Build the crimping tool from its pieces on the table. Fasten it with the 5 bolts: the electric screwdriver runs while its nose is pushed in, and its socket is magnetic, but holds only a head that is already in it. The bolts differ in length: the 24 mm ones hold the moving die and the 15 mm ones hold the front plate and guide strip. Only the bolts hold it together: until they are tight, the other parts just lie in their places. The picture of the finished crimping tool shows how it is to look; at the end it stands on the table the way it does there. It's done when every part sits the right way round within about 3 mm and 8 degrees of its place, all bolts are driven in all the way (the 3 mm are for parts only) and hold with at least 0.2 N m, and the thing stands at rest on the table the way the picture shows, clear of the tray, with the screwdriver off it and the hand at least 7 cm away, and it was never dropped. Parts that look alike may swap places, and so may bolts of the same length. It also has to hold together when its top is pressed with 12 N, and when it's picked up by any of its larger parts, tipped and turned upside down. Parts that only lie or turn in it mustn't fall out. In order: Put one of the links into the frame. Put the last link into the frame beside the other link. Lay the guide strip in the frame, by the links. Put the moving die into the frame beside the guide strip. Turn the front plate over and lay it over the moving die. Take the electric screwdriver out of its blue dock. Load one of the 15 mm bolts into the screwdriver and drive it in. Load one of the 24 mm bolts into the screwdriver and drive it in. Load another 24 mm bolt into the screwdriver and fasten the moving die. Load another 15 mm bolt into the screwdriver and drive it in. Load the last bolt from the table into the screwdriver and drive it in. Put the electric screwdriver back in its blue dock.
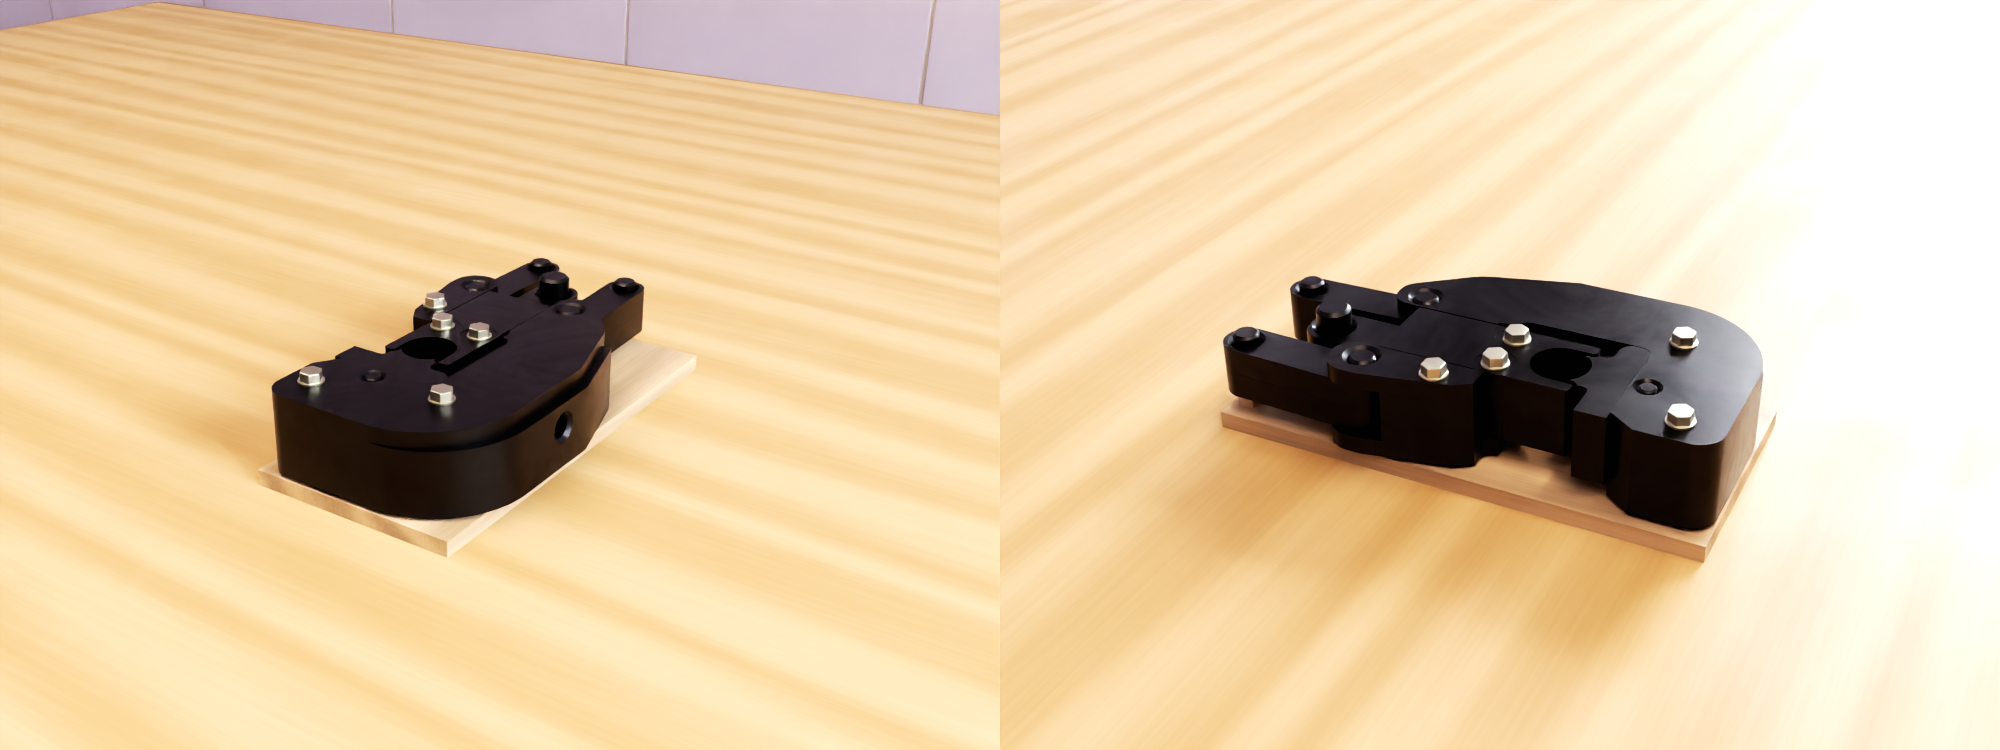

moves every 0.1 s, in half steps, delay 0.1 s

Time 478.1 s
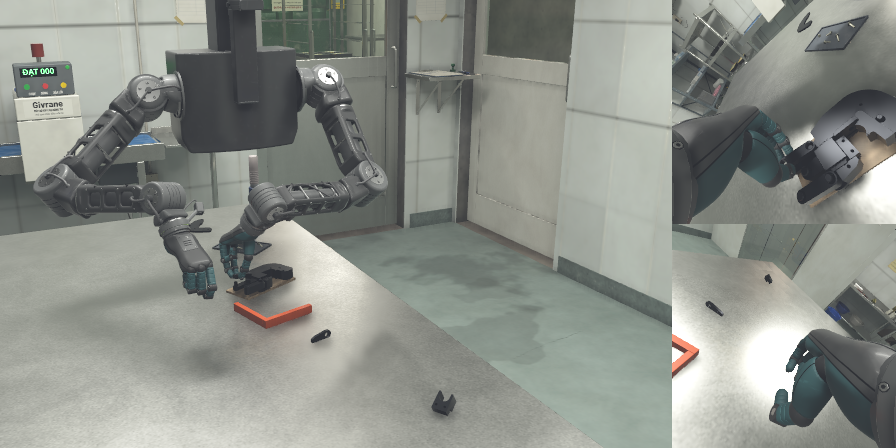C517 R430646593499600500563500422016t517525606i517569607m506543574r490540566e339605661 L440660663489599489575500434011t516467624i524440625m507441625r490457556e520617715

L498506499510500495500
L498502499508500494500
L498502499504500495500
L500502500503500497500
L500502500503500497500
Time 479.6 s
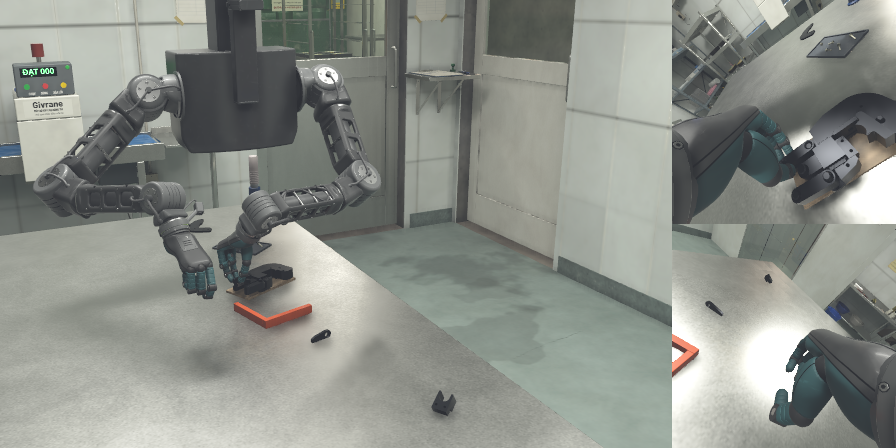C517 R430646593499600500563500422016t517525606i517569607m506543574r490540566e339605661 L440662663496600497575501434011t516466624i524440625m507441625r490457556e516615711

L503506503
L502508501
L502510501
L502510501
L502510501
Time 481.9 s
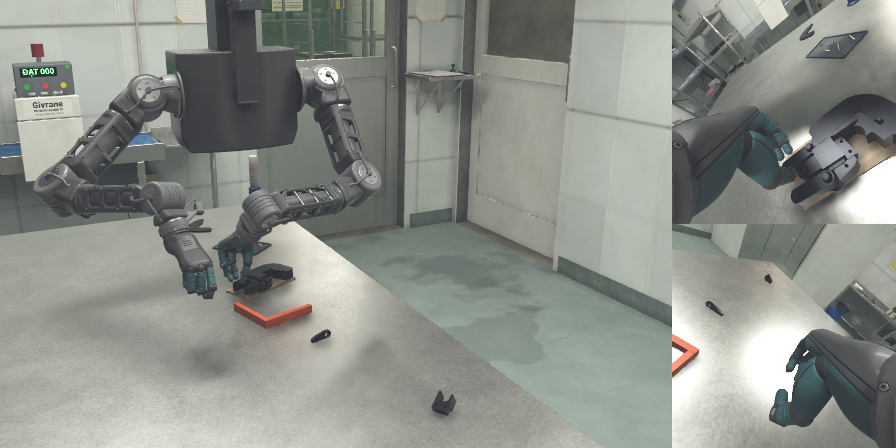C517 R430646593499600500563500422016t517525606i517569607m506543574r490540566e339605661 L440661663496600497575501434017t515470624i523438625m507438626r490457556e516615711

L499458502t499500500r500501505
L499472502t499500500i500498500r500501506
L499486502r500501506
Lr500501505
Lr500501504
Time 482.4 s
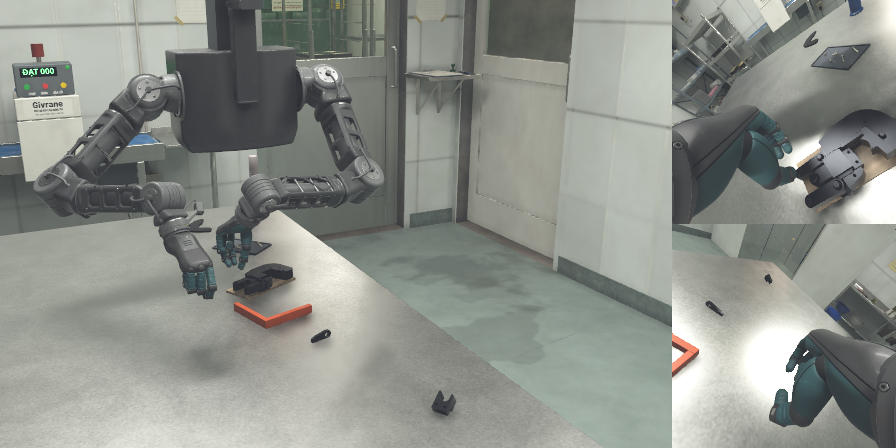C517 R430646593499600500563501422016t517525606i517569607m506543574r490540566e339604661 L440652663496600497575501434019t515470624i523436625m507435626r490459563e518613709

hold
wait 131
B500501499
B500504492
B500510482
B500517470
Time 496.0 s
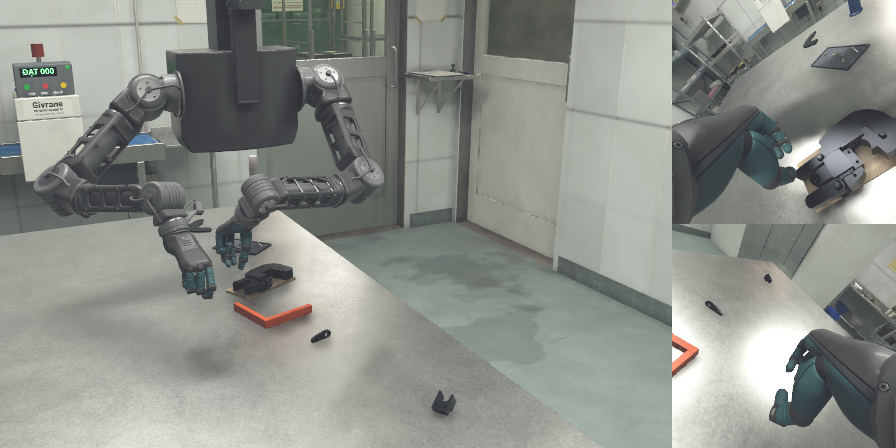C517 R429645593499600500562500422016t517525606i517569607m506543574r490540566e339604662 L439653663496600497574501433020t515470624i523436625m507435626r490460566e518613709

B499524459
B498530449
B497535441
B495539434
B492543428
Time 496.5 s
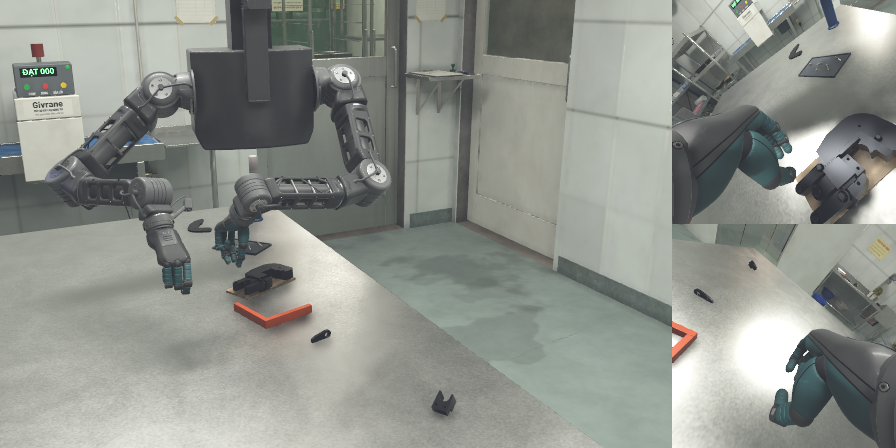C517 R415645603499600500546500411016t517525606i517569607m506543574r490540566e339604692 L438653670495600498560501420020t515470624i523436625m507435626r490460566e524613699

B490545425
B487545423
B484544422
B482542424
B480539427
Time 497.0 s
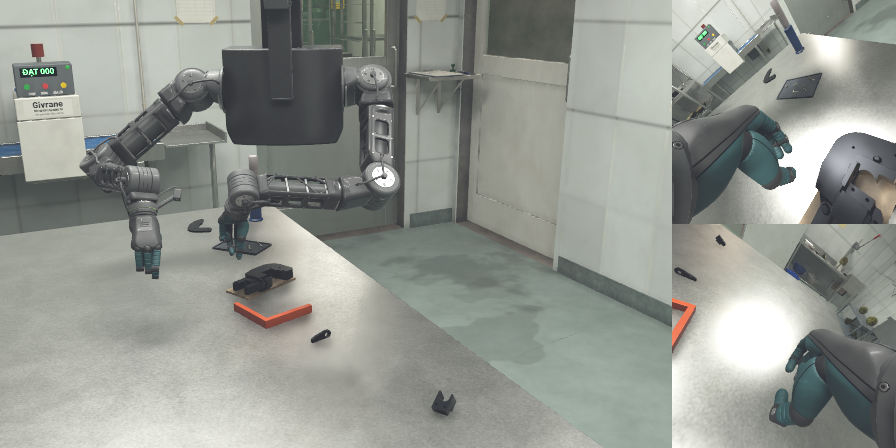C517 R398645626500600500522500402016t517525606i517569607m506543574r490540566e346604728 L437653685495600500538501407020t515470624i523436625m507435626r490460566e528613691

B479535432
B480531439
B482525448
B484519457
B488514466
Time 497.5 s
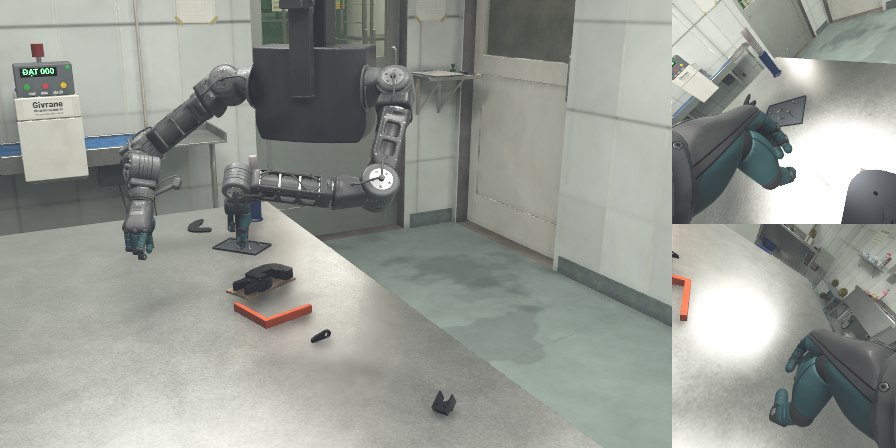C517 R386646657500600500497500400016t517525606i517569607m506543574r490540566e360604768 L439653704495600501514501401020t515470624i523436625m507435626r490460566e528613688

B492510477
B496505489
hold
hold
hold
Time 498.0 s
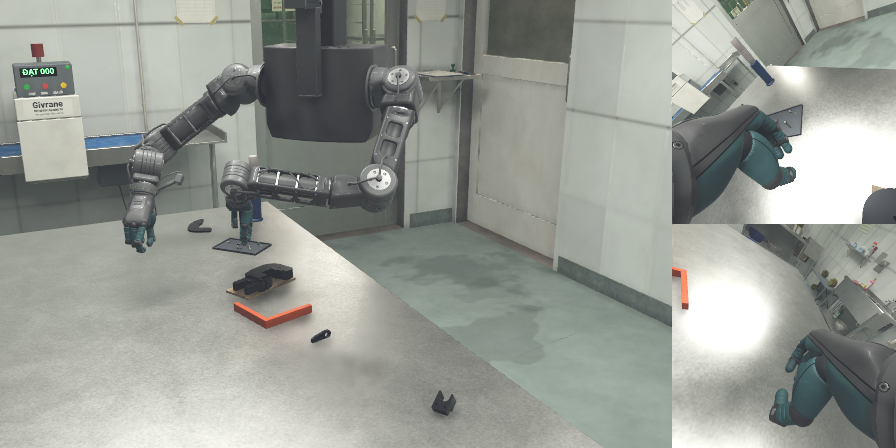C517 R383646667500600500490500401016t517525606i517569607m506543574r490540566e366604780 L439653710495600501507501400020t515470624i523436625m507435626r490460566e527613687

hold
hold
hold
hold
hold
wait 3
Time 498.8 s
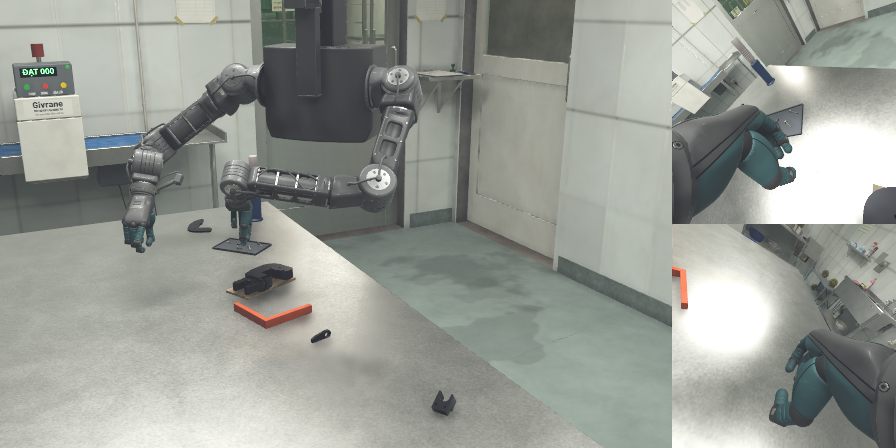C517 R383646667500600501490500401016t517525606i517569607m506543574r490540566e366604780 L439653710495600501507501400020t515470624i523436625m507435626r490460566e527613687

hold
Lt500502501i500498501m500501499
Lt499510502i499488503m499509493
Lt499524502i497475502m498519476
Lt500534499i495468499m499518462
Lt501529498i495471496m500509462
Lt501520497i497483497m501502475
Li496493498
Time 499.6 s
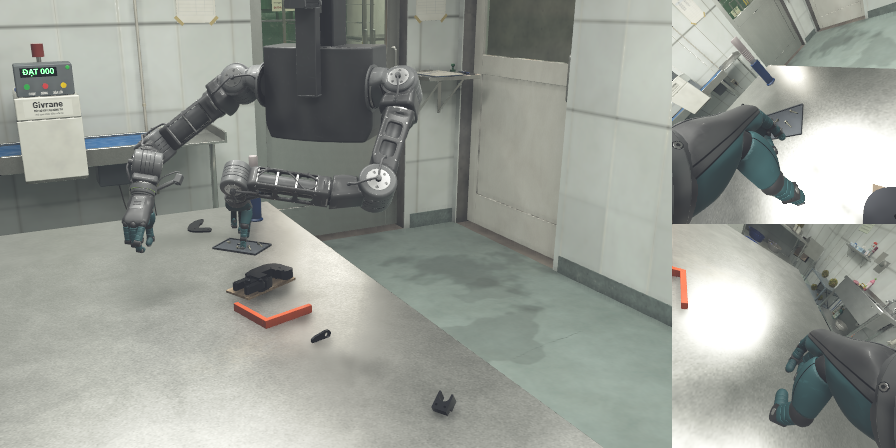C517 R383646667500600501490500401016t517525606i517569607m506543574r490540566e366604780 L439653710495600501507501400059t515503625i519402626m505456587r490460566e527613687

Lm501501495
hold
hold
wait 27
L501500498498498499500t500494501i500505501
L504500490498492496500
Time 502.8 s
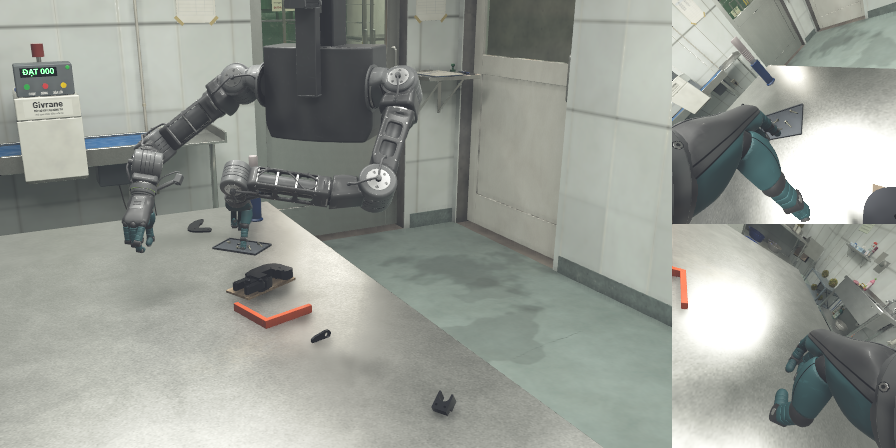C517 R383646667500600501490500401016t517525606i517569607m506543574r490540566e366604780 L439653710495600501507501400072t515512623i515395624m507457575r490460566e527613687

L507500482497484492500t500486501i500513501
L512500474493476486500t500486500i500514500
L518500468492472482500t500487500i500513500
L517500465492470482500t500487500i500512500
L516500463492468482500t500485500i500513500
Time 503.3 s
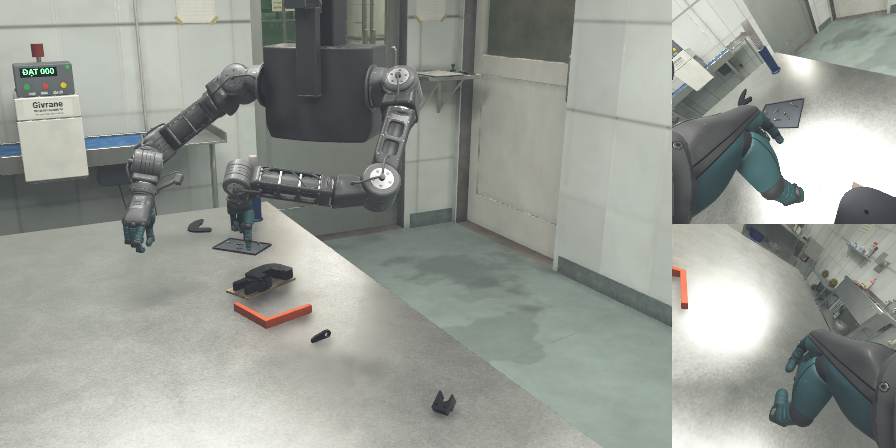C517 R383646667500600501490500401016t517525606i517569607m506543574r490540566e366604780 L442653704505600496523495403045t516495624i515413625m507457575r490460566e530612686

L515498465490468484500t500486500i500512500
L516496466490468484500t500490500i500512500
L517494465492468485500t500492500i500511500
L516492463492468485500t500492500i500505500
L516492463492468485500t500498500i500504500
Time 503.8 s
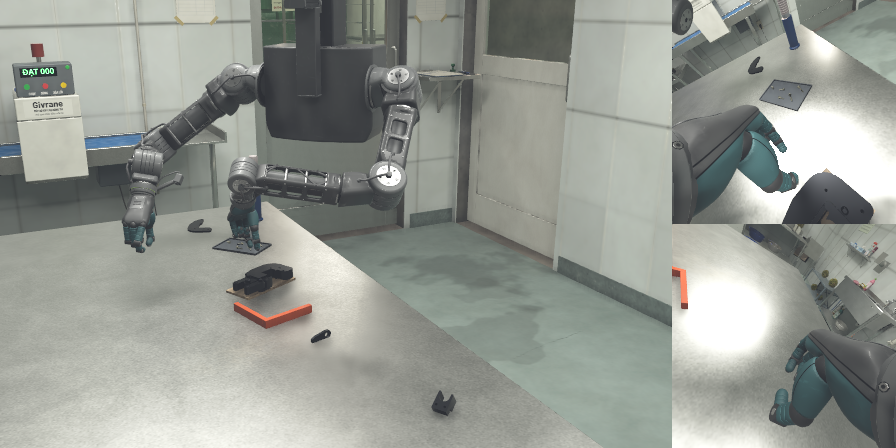C517 R383646667500600501490500401016t517525606i517569607m506543574r490540566e366604780 L447652695522597493550482415018t515477624i515431625m507457574r490460566e533610683

L516492466492468485500t500497500
L517490465492468485500t500497499i501506499m500500499
L517490465491466486500t500490497i501511497m500500497r500500497
L516490463492466488500t501487496i502514496m500500497
L516490466492468488500t501491498i501508498m500500497r500500497
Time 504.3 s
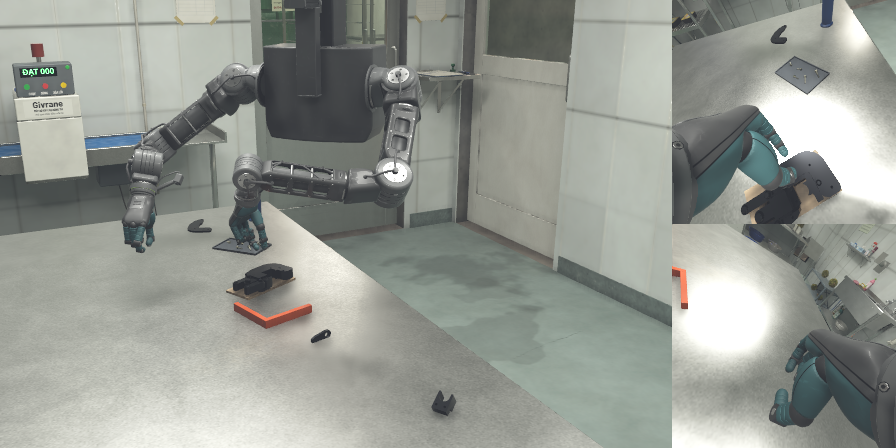C517 R383646667500600500490500401016t517525606i517569607m506543574r490540566e366604780 L452649685538592494570468436006t515469623i516439624m507457573r490460565e536607680

L516490463492466488500t499507502i498491502m499500502r500500502
L515492465492466488500t499510503i498488503r500500503
L515494465491466489500m500500502
L515494465491466489500m500500501
L517494465491466489500
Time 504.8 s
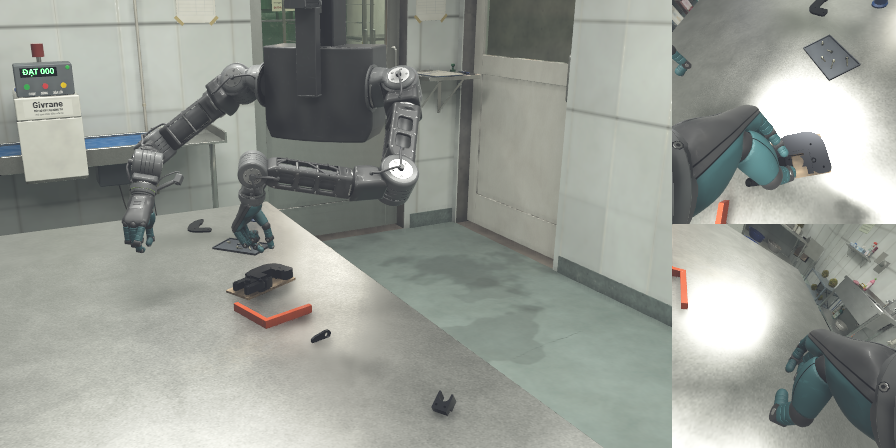C517 R383646667500600500490500401016t517525606i517569607m506543574r490540566e366604780 L457647675549587502582455464009t515470624i515437625m506457574r490460566e539605678

L519494463491466492500
L516496463491466492500
L517496465491466492500
L519498463491466492500
L520500465491466492500
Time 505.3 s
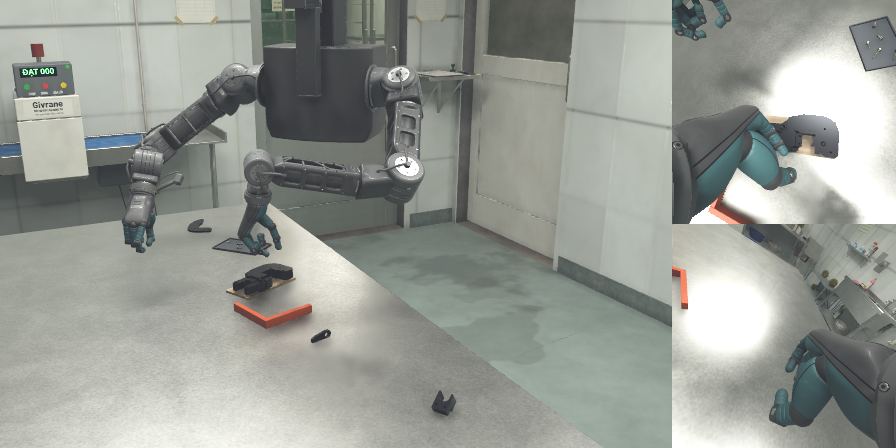C517 R383646667500600501490500401016t517525606i517569607m506543574r490540566e366604780 L462645666554584512584446496010t515471624i515436625m506457574r490460566e542604677

L520502465490464494500
L522506463490464494500
L522508463490466494500
L519508463490466494500
L517508465488466495500
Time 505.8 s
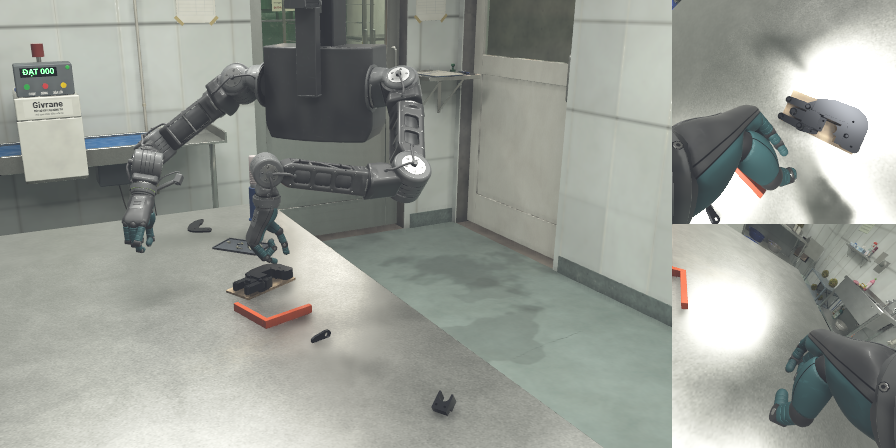C517 R383646667500600501490500401016t517525606i517569607m506543574r490540566e366604780 L467646656553582522577442528010t515471624i515436625m506457574r490460566e546603676

L519508466488466495500
L522508466489464498500
L522508466489464498500e517496496
L522508466489466498500
L520506465487466497500
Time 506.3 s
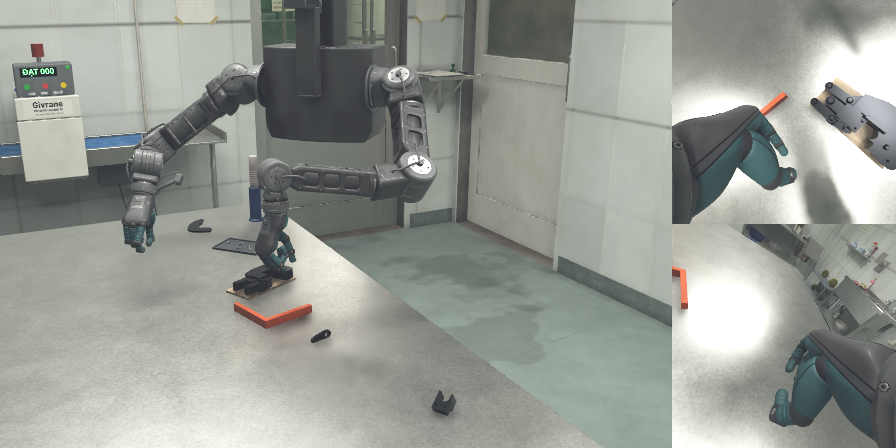C517 R383646667500600501490500401016t517525606i517569607m506543574r490540566e366605780 L472648647547583531560444558010t515471624i515436625m506457574r490460566e549602675

L519506463489466498500
L519508463487466499500
L519508463486466498500
L520506465486466498500
L520504465486466501500
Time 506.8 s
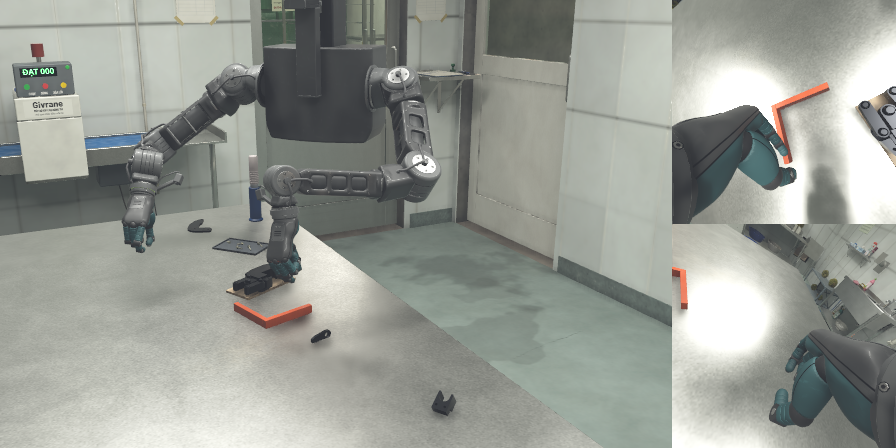C517 R383646667500600500490500401016t517525606i517569607m506543574r490540566e366605780 L477650637538586535536452580010t515471624i515436625m506457574r490460566e552602675

L522504466486466501500
L522506466486466501500
L522506466485468502500
L525506466483468501500
L526504464483466501500
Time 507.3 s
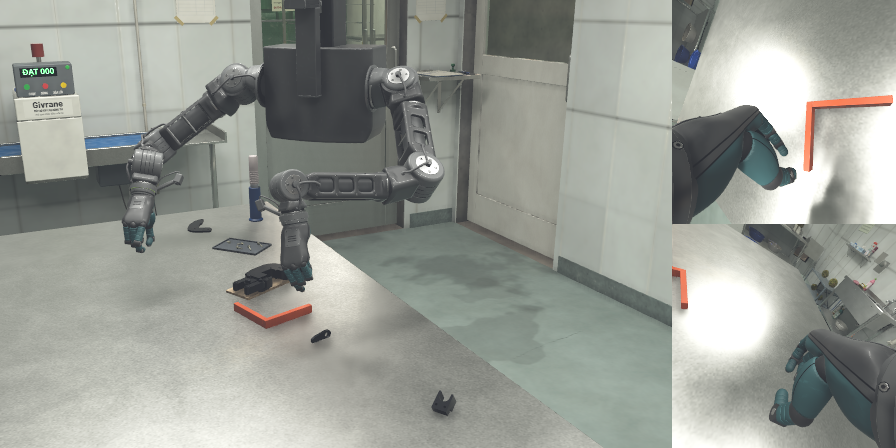C517 R383646667500600501490500401016t517525606i517569607m506543574r490540566e366605780 L483652626524591533506465594010t515471624i515436625m506457574r490460566e554603676

L524504463483466504500
L523506464483468504500
L525506466483468504500
L523506464482468503500
L522504466482468503500e501496498
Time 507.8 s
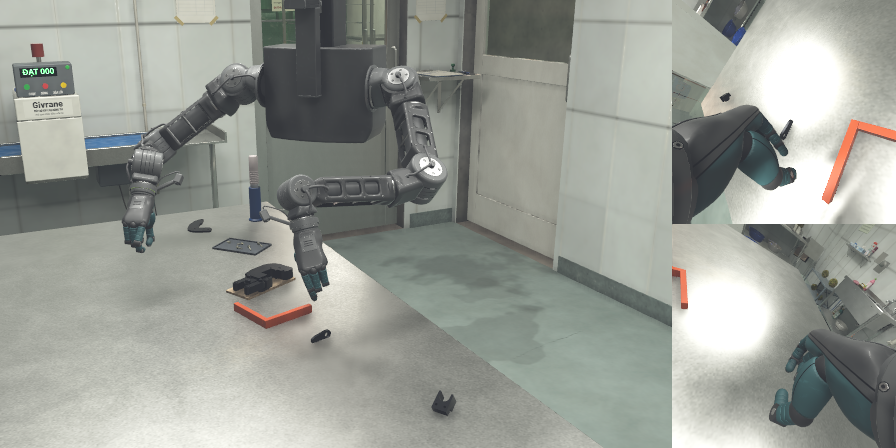C517 R383646667500600501490500401016t517525606i517569607m506543574r490540566e366605780 L489653617513596525479478595010t515471624i515436625m506457574r490460566e556604677

L519502466480470504500
L522500466480470504500
L522504469482470505500
L522504469482470505500
L519504472483474504500
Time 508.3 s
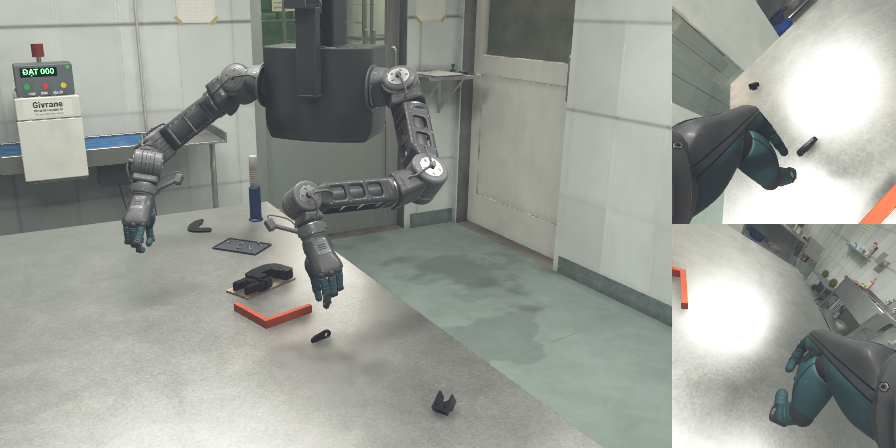C517 R383646667500600501490501401016t517525606i517569607m506543574r490540566e366605780 L494654607504599510452493588010t515471624i515436625m506457574r490460566e556605677

L516502479487480502500
L509502487490488502500
hold
L501502498500498500500
L500500500
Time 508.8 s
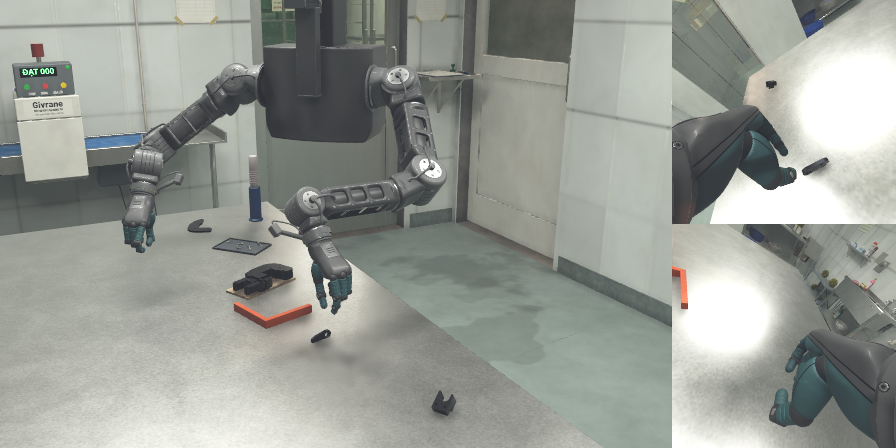C517 R383646667500600501490500401016t517525606i517569607m506543574r490540566e366605780 L498655602500600500439500579010t515471624i515436625m506457574r490460566e555605678

hold
hold
hold
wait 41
L497508497
L491522492
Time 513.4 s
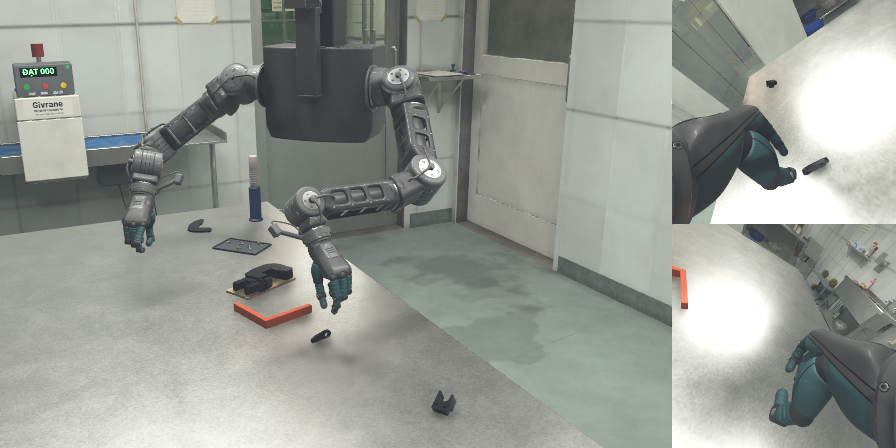C517 R383646667500600501490500401016t517525606i517569607m506543574r490540566e366605780 L498655602500600500439500579010t515471624i515436625m506457574r490460566e555605678

L484538488
L481548486
L485548490500498500500
L492540493
L497528497
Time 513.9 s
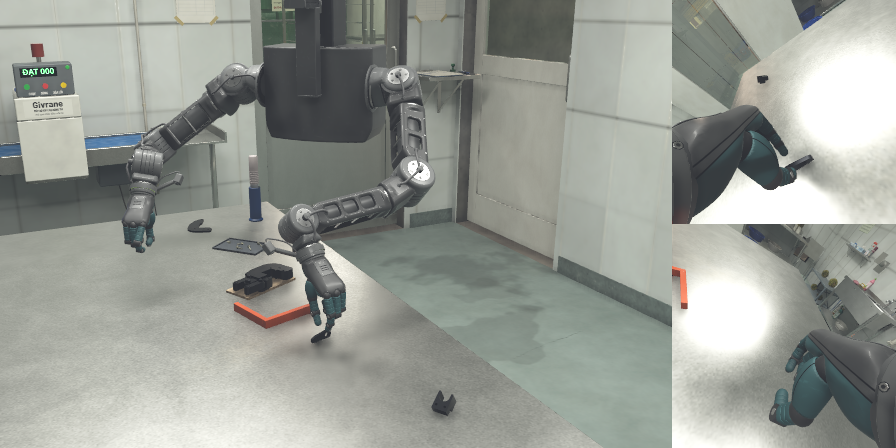C517 R383646667500600501490501401016t517525606i517569607m506543574r490540566e366605780 L494665599500600501438500579010t515471624i515436625m506457574r490460566e547607678

hold
L500502500
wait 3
Lt500498500i500501500
Lt500495500i500503500
hold
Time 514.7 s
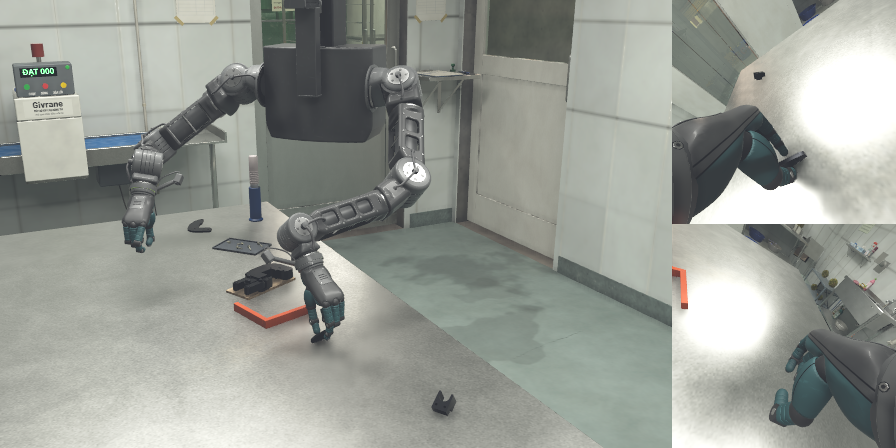C517 R383646667500600501490500401016t517525606i517569607m506543574r490540566e366605780 L494669599500600501438500578010t515471624i515436625m506457574r490460566e546607679

Lt500496500i500503500
Lt500496500i501504500
Lt500496500
Li500504500
Lt500496500i500504500
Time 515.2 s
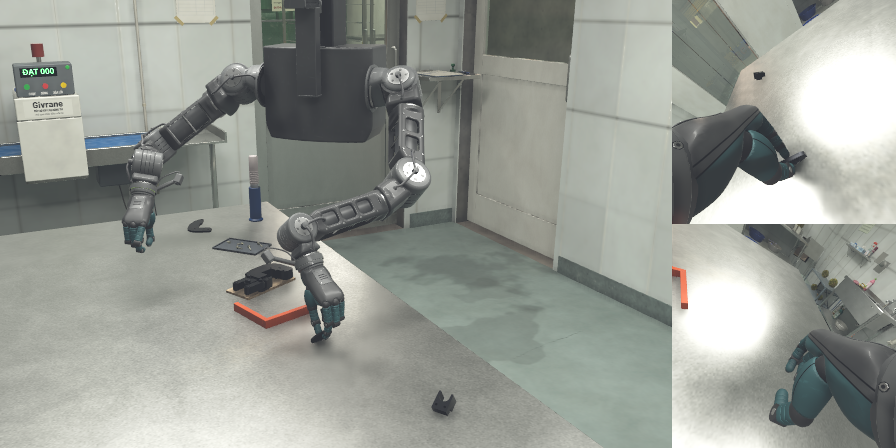C517 R383646667500600501490500401016t517525606i517569607m506543574r490540566e366605780 L494669599500600501438500578000t515464624i516442625m506457574r490460566e546607679

Lt500496500
Lt500498500i501504500
Lt500497499i501503499
Lt500493497i501507497m500500498r500500498
Lt501489496i501510496m500500497r500500497
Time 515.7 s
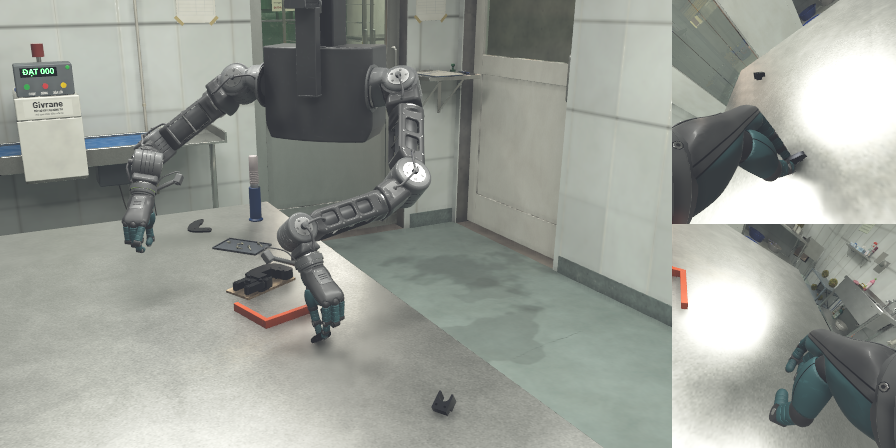C517 R383646667500600501490500401016t517525606i517569607m506543574r490540566e366605780 L494669599500600501438500578000t515462625i517444626m506457574r490460566e546607679

Lm500500497
Lm500500497r500500497
Lm500500497r500500497
Lm500500497
Lm500500497r500499497
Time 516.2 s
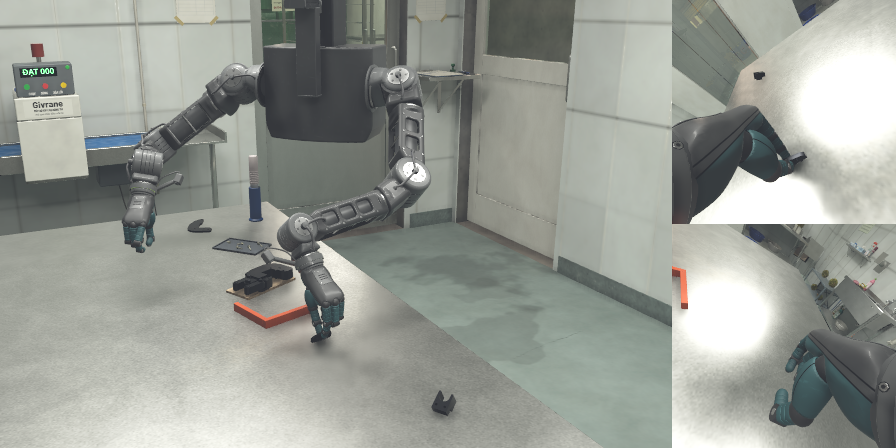C517 R383646667500600501490500401016t517525606i517569607m506543574r490540566e366605780 L494669599500600501438500578000t515461624i516445625m506456570r490459561e546607679

Lm500500497
Lm500500497r500499497
Lm500500497
Lm500500497r500499498
Lm500499498
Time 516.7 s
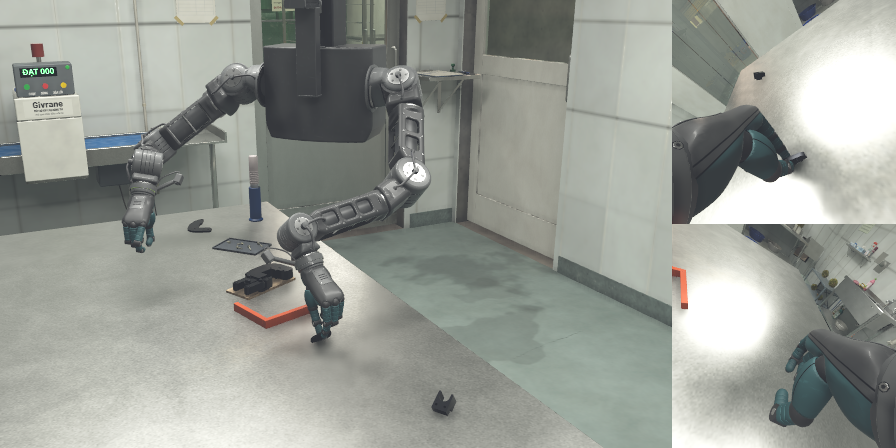C517 R383646667500600501490500401016t517525606i517569607m506543574r490540566e366605780 L494669599500600501438500578000t515461624i516445625m506456565r490458557e546607679

Lm500499498r500499499
hold
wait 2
Lt502490496
hold
hold
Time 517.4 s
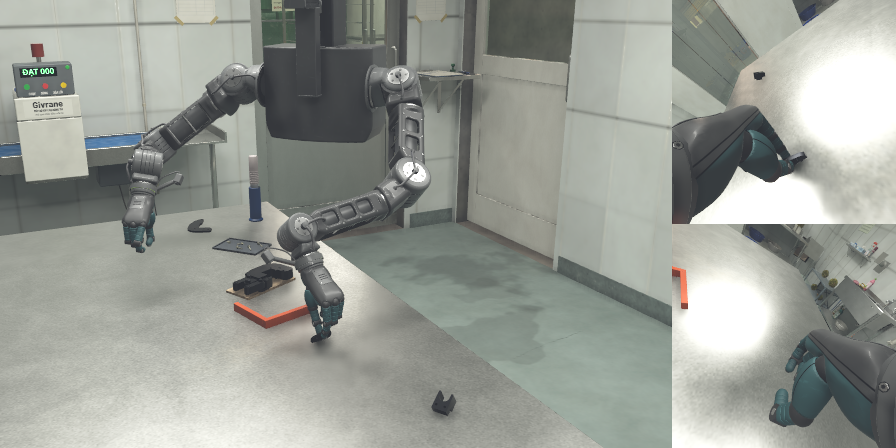C517 R383646667500600501490500401016t517525606i517569607m506543574r490540566e366605780 L494669599500600501438500578000t515461624i516445625m506455563r490457556e546607679

hold
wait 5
Li502510496
hold
hold
hold
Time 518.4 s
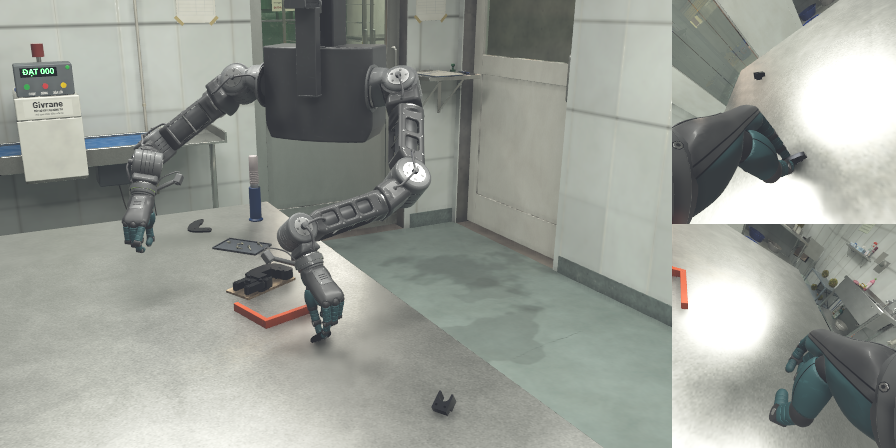C517 R383646667500600501490500401016t517525606i517569607m506543574r490540566e366605780 L494669599500600501438500578000t516461624i517445625m506455563r490457556e546607679

hold
hold
Lt502490497
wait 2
Li501509497
hold
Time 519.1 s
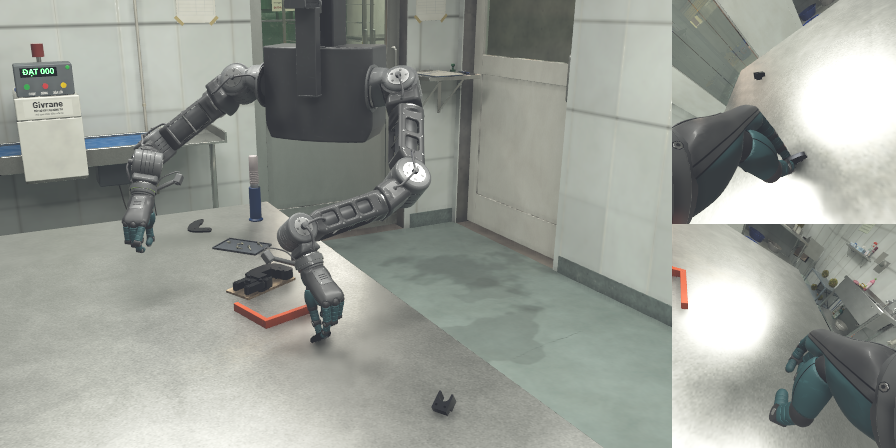C517 R383646667500600501490500401016t517525606i517569607m506543574r490540566e366605780 L494669599500600501438500578000t516461624i517445625m506455563r490457556e546607679

hold
Rt500499503i499502504m500500502
Rt501492511i499511513m499502516
Rt502479517i501525517m499517537
Rt499469514i505531511m500548546
